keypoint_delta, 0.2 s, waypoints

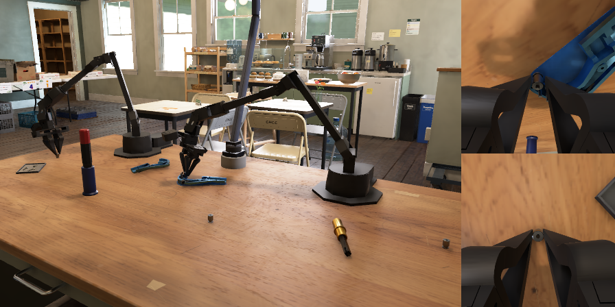R -738 425 1574, 21 97 -15, -54 -1 -84, 13. L -156 421 1295, -22 97 -12, 44 -1 -90, 18. Camera 450, 0 26 96, 100 0 0

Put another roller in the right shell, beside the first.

R501492500495501491506501508 L500494500500500504504500495
